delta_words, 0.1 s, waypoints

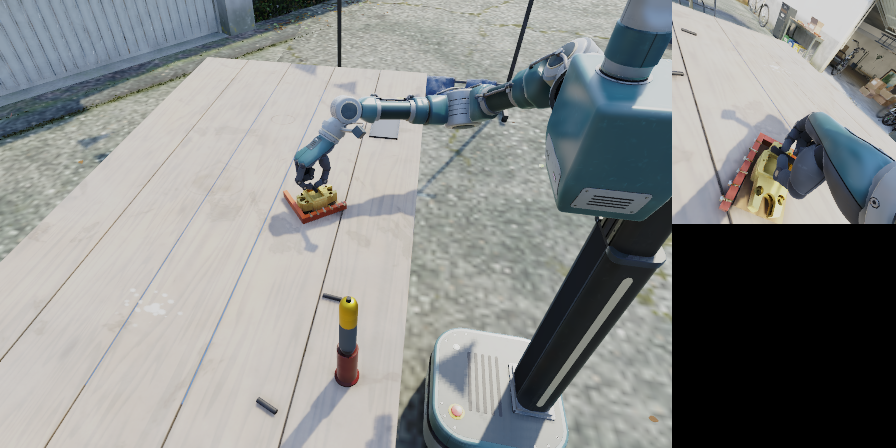R -67 713 892, -2 97 -23, -88 -13 -46, 0, tips 18 35 107, 19 55 108, 7 43 69, -10 41 61, -21 40 55. Base. Camera 1538, 0 69 73, 100 1 0

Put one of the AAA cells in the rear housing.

R left 3 down 12 away 2 tipaway 1t500503499i501497498m500500500r501499501l500500500 B500500500
